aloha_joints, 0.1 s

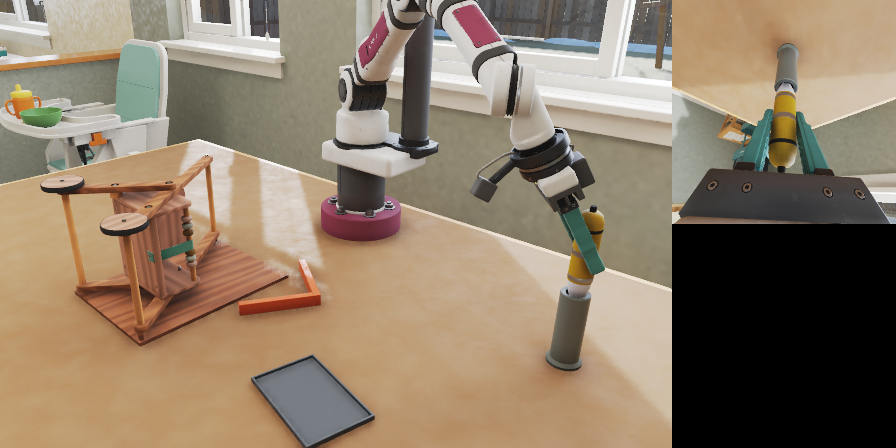R joints -62 45 73 17 65 -105, 156 528 924, -32 38 -87, -76 -65 0, 31. Camera 865 758 1261, -66 -64 -40, -69 72 0
[-1.077, 0.786, 1.280, 0.298, 1.128, -1.825, 0.39]

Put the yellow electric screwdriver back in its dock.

[-1.077, 0.792, 1.284, 0.305, 1.117, -1.828, 0.01]
